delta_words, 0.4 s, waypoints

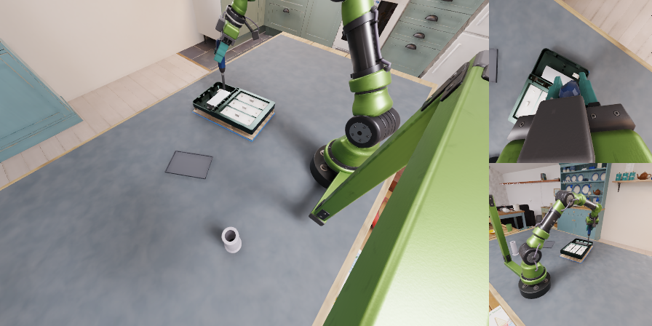R -101 337 718, -51 86 -2, -7 -2 100, 34. Camera 533, 0 84 55, 100 0 0

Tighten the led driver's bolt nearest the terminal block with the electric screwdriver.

R down 4 away 1 tipaway 0 close 34
